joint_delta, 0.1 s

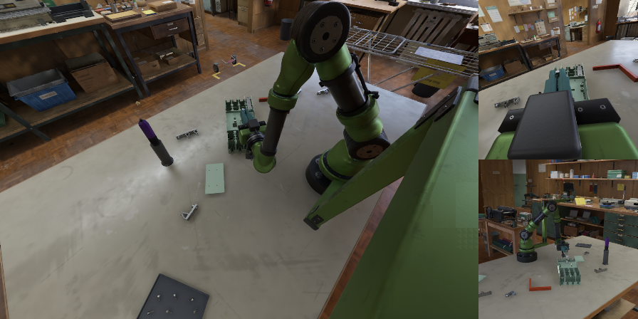R joints -35 38 15 138 -148 125 130, 358 92 149, 87 -50 4, -50 -87 0, 7. Camera 31 449 536, 41 -41 -81, -71 -71 0

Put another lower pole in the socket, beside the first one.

R501493502502502497497494
